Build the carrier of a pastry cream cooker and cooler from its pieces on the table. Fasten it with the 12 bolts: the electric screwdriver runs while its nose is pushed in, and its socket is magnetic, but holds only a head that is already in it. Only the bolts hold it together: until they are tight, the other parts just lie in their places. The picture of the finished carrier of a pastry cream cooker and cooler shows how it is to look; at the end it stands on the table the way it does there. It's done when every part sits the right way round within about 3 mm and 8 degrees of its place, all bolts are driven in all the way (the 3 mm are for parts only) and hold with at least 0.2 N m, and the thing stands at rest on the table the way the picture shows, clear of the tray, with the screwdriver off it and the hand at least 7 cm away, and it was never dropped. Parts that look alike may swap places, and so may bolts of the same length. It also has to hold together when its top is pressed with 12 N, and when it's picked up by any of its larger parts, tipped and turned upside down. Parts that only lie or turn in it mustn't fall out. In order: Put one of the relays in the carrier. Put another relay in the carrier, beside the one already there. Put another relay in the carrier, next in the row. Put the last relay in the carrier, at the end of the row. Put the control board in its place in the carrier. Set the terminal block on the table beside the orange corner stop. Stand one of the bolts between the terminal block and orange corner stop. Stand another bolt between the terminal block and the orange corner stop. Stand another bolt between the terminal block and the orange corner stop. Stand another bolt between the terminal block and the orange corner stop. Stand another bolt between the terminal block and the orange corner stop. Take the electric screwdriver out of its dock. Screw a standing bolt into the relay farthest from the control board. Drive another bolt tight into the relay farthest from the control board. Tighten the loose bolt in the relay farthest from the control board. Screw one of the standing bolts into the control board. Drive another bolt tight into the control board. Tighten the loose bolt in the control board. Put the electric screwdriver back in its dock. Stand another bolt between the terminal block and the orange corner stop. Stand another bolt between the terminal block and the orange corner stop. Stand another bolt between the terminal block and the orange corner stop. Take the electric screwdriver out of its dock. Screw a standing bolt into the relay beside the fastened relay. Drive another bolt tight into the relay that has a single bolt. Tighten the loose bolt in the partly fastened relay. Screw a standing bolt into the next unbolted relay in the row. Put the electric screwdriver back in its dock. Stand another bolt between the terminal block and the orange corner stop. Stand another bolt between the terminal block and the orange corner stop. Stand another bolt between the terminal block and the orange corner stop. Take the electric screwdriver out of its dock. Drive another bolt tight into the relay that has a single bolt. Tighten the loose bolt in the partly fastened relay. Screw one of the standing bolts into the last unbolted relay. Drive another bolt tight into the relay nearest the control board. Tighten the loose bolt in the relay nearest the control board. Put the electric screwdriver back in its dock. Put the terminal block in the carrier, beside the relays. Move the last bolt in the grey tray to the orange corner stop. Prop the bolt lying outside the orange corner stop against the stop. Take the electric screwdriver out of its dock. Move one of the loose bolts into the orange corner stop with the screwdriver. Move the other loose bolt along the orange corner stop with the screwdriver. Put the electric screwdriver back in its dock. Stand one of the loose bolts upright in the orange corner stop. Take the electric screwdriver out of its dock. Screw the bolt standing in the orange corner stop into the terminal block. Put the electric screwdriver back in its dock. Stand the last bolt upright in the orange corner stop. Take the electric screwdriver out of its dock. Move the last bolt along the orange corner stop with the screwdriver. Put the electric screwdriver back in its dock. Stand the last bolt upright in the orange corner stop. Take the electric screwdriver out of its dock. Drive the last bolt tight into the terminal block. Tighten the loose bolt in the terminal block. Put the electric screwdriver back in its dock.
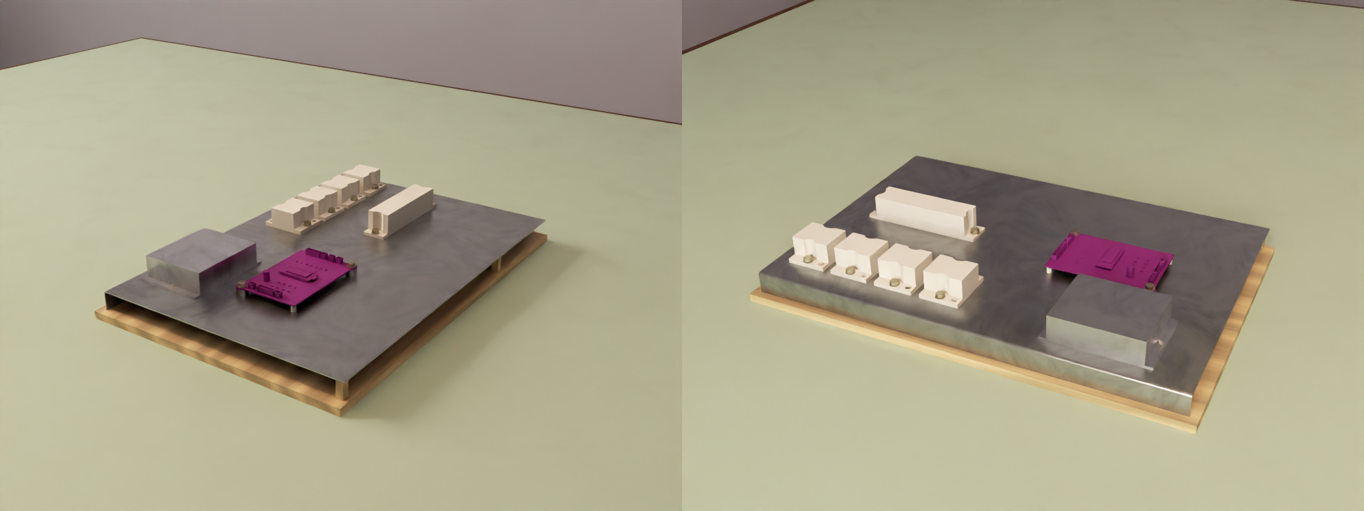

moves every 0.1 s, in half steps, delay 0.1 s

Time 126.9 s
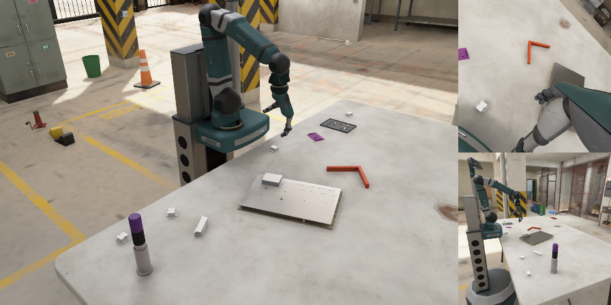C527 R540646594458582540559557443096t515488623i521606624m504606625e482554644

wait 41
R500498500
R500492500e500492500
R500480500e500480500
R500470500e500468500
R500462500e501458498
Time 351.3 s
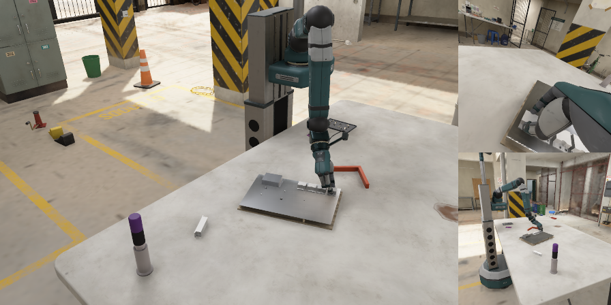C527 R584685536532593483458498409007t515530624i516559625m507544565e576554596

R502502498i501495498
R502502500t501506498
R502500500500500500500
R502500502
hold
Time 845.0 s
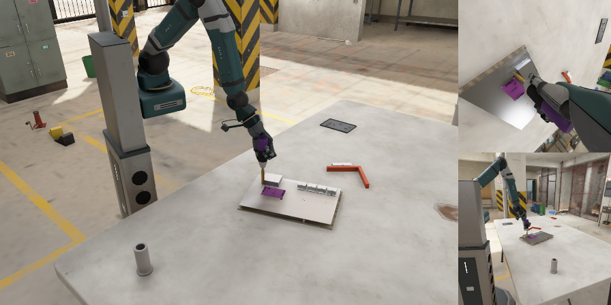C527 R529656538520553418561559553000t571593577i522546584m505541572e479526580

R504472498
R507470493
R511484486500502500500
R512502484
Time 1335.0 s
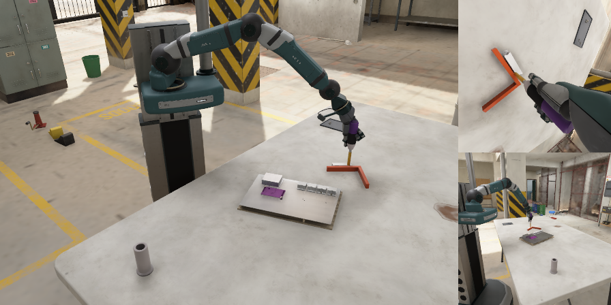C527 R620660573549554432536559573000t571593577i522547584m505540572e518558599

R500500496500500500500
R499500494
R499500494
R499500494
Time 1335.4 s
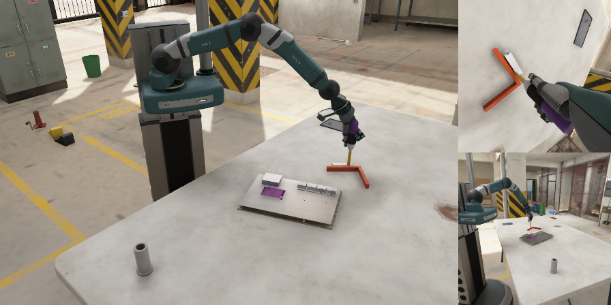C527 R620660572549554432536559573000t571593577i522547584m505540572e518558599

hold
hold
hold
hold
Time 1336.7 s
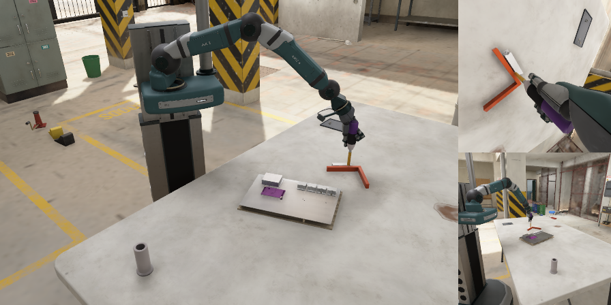C527 R620660572549554432536558573000t571593577i522547584m505540572e518558599

R499500498
R500502500
R501506497
R499508498
R499508498
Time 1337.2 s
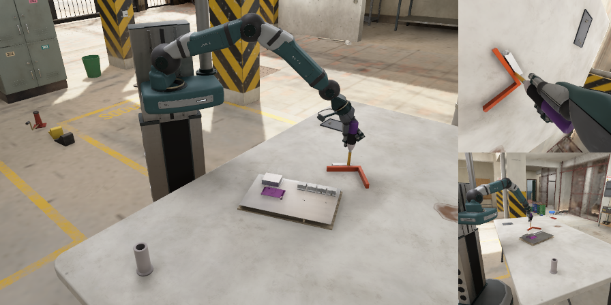C527 R620660573549554432536559573000t571593577i522547584m505540572e519558599

R500508496
R500508496
R498504496
R498500496
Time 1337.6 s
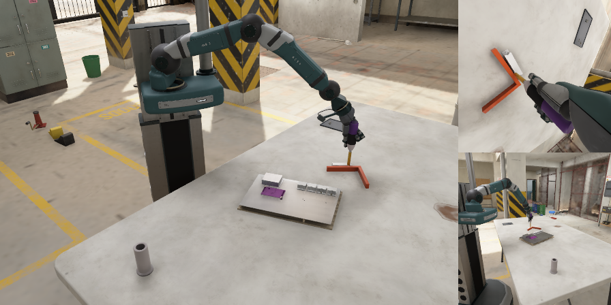C527 R620661573549555432536558573000t571593577i522547584m505540572e519559599

R498496496
R496494497
R499490498
R500488500
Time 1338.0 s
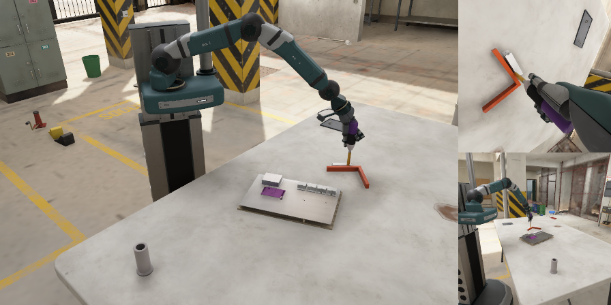C527 R620660573550554432536559573000t571593577i522547584m505540572e518557599

R498488501
R498488501
R499486503
R500486504
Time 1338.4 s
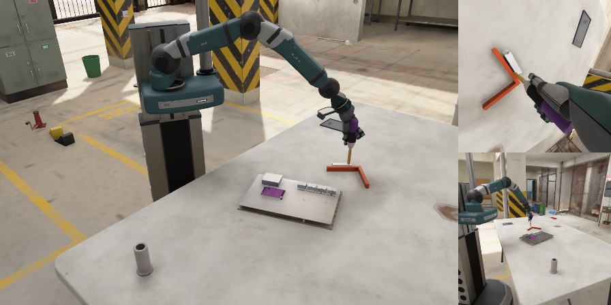C527 R620657573550554432536559573000t571593577i522547584m505540572e518556599

R505482509500498500500
R514478515
R517478516500498500500
hold
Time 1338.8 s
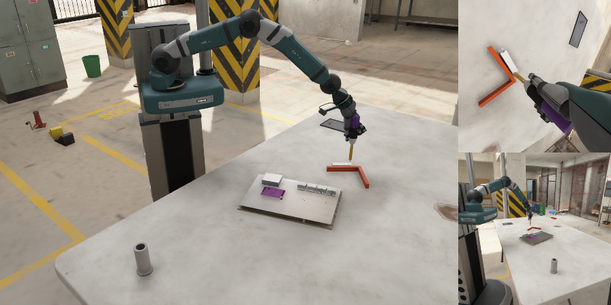C527 R623654575551554433535559573000t571593577i522547584m505540572e518555601

R502496504
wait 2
R499498503501500502500
hold
R499498503
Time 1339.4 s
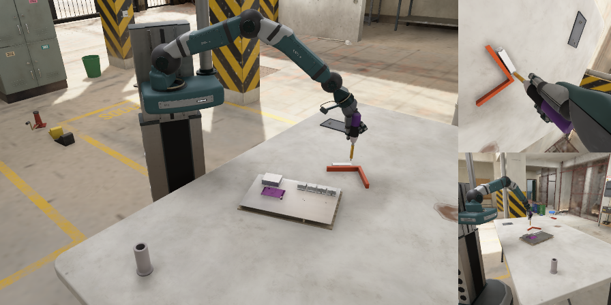C527 R623653575551554433535559573000t571593577i522547584m505540572e518555601

hold
hold
hold
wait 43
R492486493500502500500
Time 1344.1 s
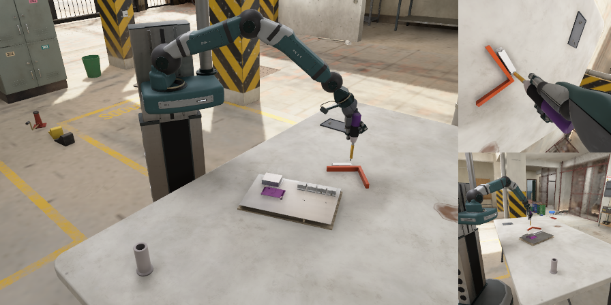C527 R623653575551554433535559573000t571593577i522547584m505540572e518555601

R482470482500504500500
R466458464500506500500
R448458448501510502500
R435472439503512501500
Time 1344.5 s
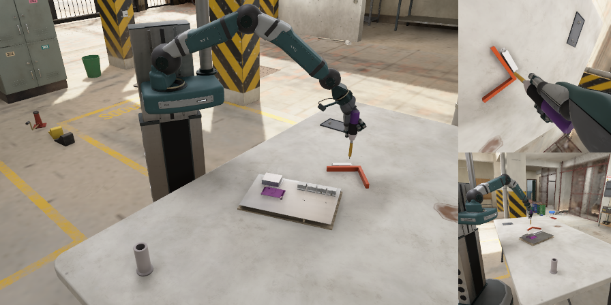C527 R618647569549553431537559572000t571593577i522547584m505540572e513546598

R426488435503514501500
R423496434501514502500
R423500434500514500500
R421500435500514500500
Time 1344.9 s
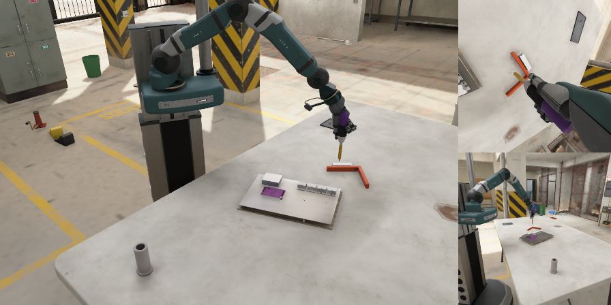C527 R602645555542554427544559568000t571593577i522547584m505540572e506537592

R421500435501516502500
R424506436501516502500
R423514438501516502500
R433526449501512502500
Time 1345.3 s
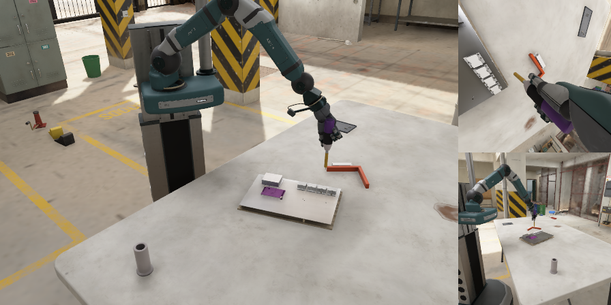C527 R585646542533554422552559562000t571593577i522547584m505540572e500533586

R449538463500510500500
R471538479
R488530490
R496516497
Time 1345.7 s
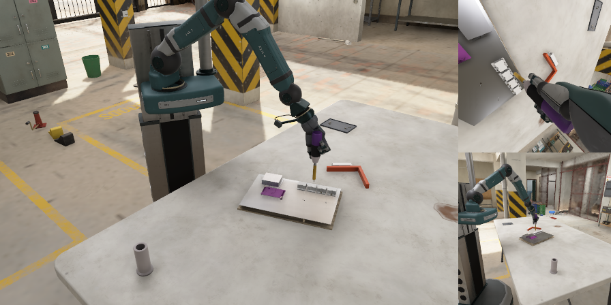C527 R576653535529553420555559559000t571593577i522547584m505540572e500535583

hold
hold
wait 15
R501500502
R501500502503502501500
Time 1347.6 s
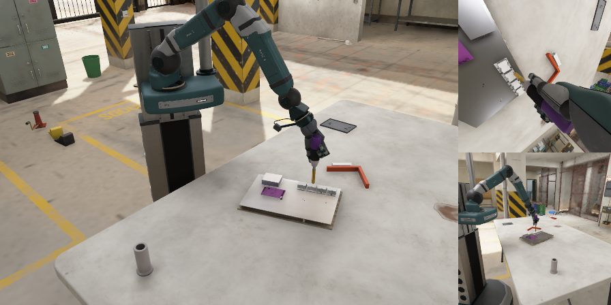C527 R575655534528553420555559559000t571593577i522547584m505540572e501536582

R501500502
R501500502
hold
R501500502
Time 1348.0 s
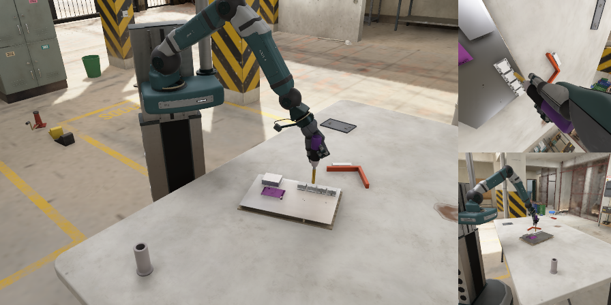C527 R575656534528554420556559559000t571593577i522547584m505540572e501537582

R501502502
hold
hold
R499500503
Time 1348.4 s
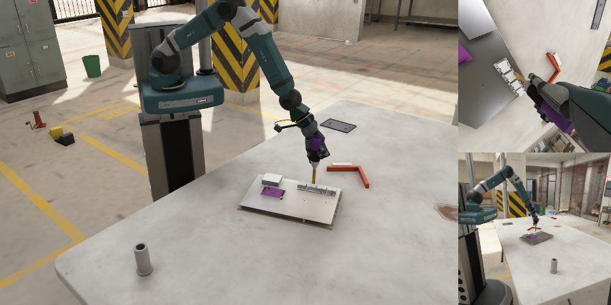C527 R576656534528554420556559559000t571593577i522547584m505540572e502537581

R501502502
hold
hold
hold
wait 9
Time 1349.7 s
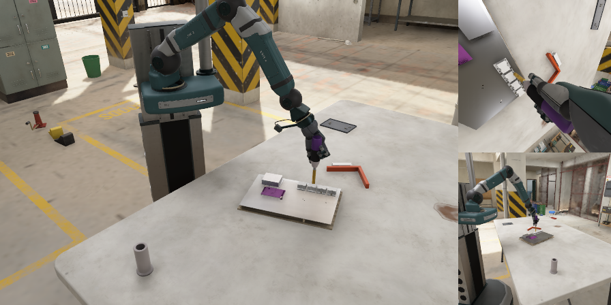C527 R576656534527554421555559559000t571593577i522547584m505540572e502537582

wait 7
R501498502
R501496502
R503494501
hold
R498496501
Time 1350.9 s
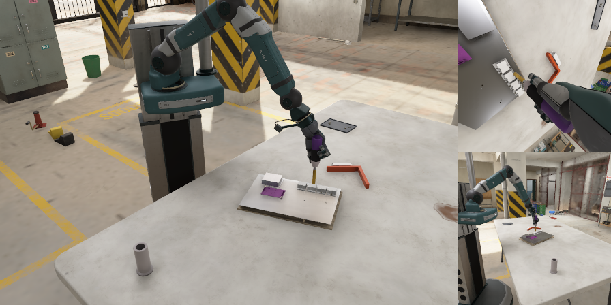C527 R576656534528554421556559559000t571593577i522547584m505540572e502537582

hold
R499498503
R499498503
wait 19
R500500504
R500502504
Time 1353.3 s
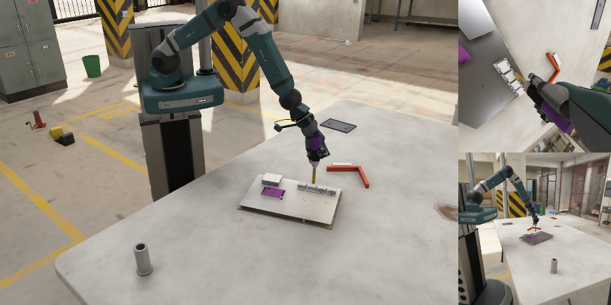C527 R576656534528554420556559559000t571593577i522547584m505540572e502537582

hold
R501500502
hold
R499500503
R499502503
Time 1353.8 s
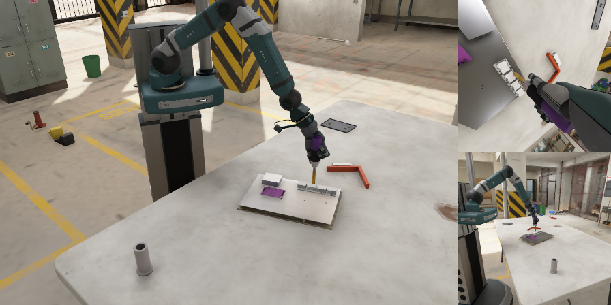C527 R576656534528554420556558559000t571593577i522547584m505540572e502537582

hold
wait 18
R499500503500498500500
R500498504
R502496504
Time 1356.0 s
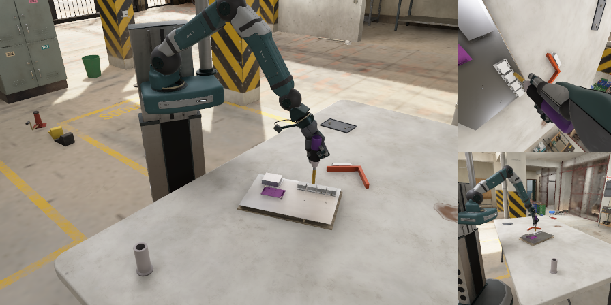C527 R576656535528554421555559559000t571593578i522547584m505540572e502537582

R501494502
R500494500
R497496499
hold
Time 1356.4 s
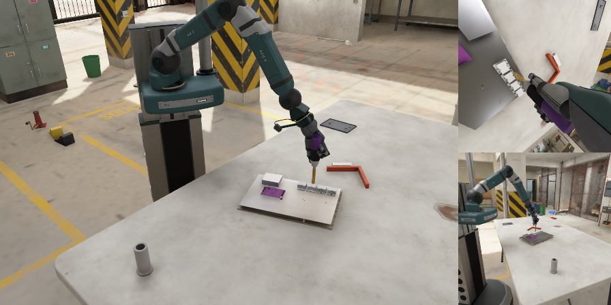C527 R576656535528554420555559559000t571593577i522547584m505540572e502537582

hold
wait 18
R500500500
hold
R501500502
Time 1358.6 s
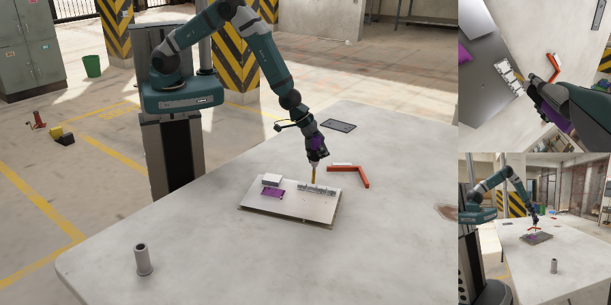C527 R575656534528554420555559559000t571593577i522547584m505540572e502537582

hold
R499500503
R499502503
hold
R501500502
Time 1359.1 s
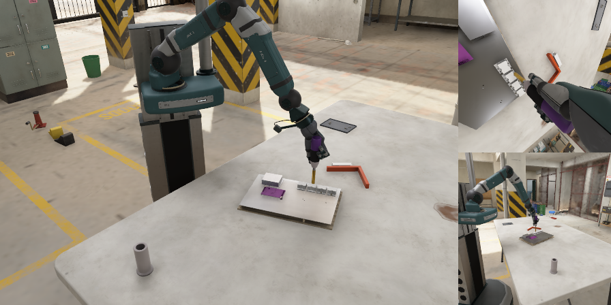C527 R575657534528554420555559559000t571593577i522547584m505540572e502537582

hold
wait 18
R501500502
R501502502
hold
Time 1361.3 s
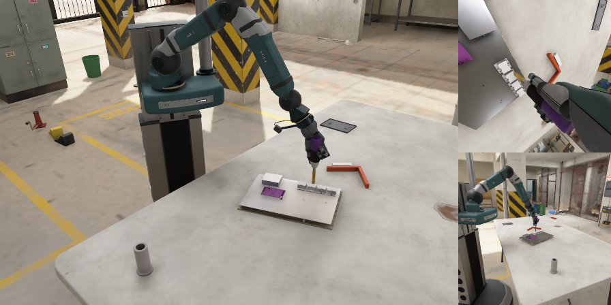C527 R576657534528554420555559559000t571593577i522547584m505540572e502538581

hold
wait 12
R499500503
hold
R499500503502500499500
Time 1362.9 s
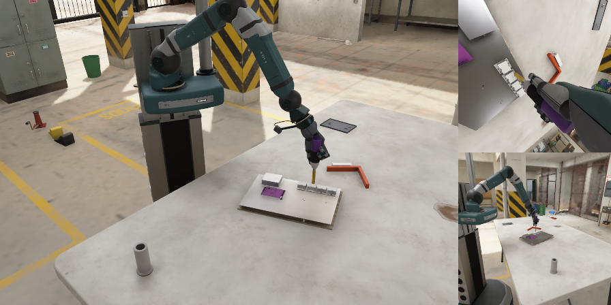C527 R576657534528554420555559559000t571593577i522547584m505540572e502538581

R499500503
hold
R501500502
R501502502
hold
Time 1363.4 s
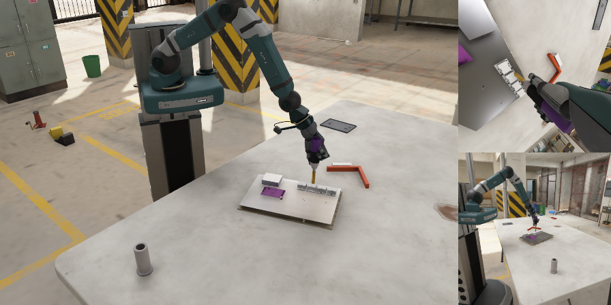C527 R576658534528554420555559559000t571593577i522546584m505540572e502538581

hold
R500502500
hold
R497502499
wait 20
R500504500
R500508500
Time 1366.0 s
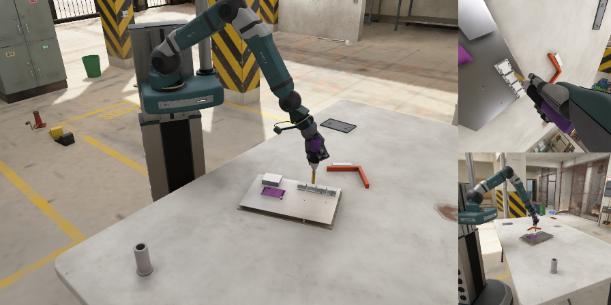C527 R575658534528554420555559559000t571593578i522546584m505540572e502538581

R498510501
R499510498
hold
hold
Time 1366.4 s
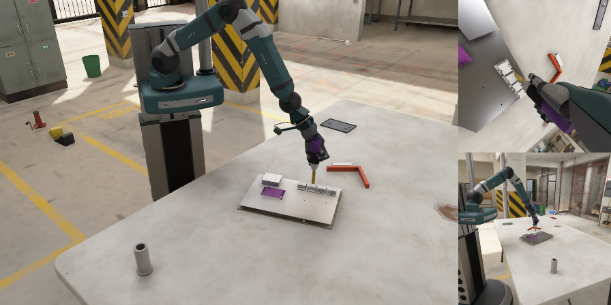C527 R576659534528554421555559559000t571593578i522546584m505540572e503539581

R498506496
hold
R498506496i500498494
R498506496499500498500
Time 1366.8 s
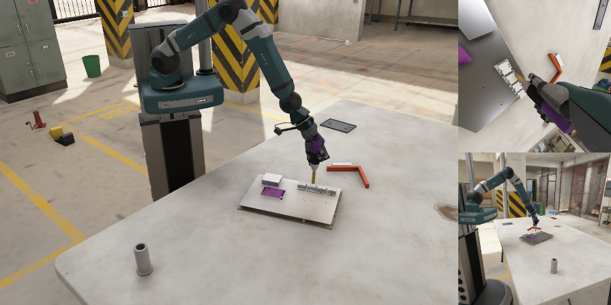C527 R576659534528554421555559559000t571593578i522546584m505540572e503539581

hold
R498506496i500498493
hold
R498506496
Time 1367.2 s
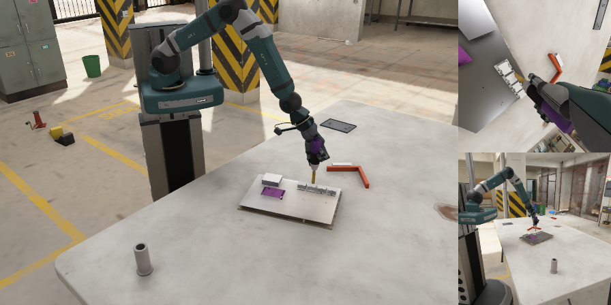C527 R576659534528554421555559559000t571593578i522546584m505540572e503539581

hold
hold
hold
hold
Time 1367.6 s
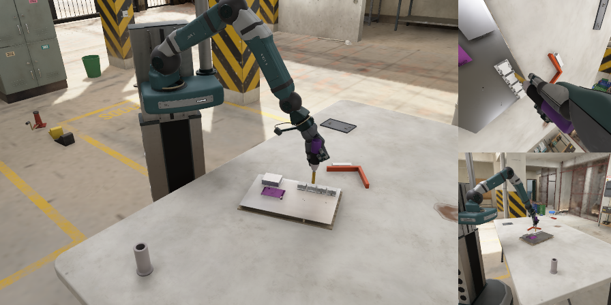C527 R576659534528554421555559559000t571593578i522546584m505540572e503539581

R498504496
R499500498
R497498499
R496498497
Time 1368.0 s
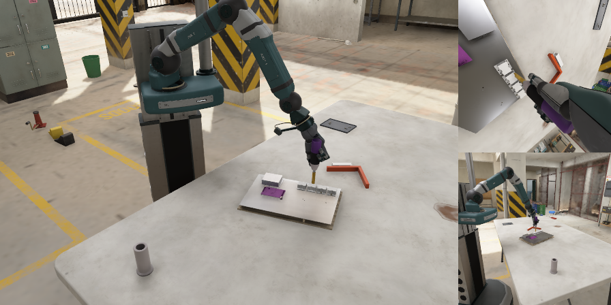C527 R576659535528554421555559559000t571593578i522546584m505540572e503539581

hold
R499500498
hold
hold
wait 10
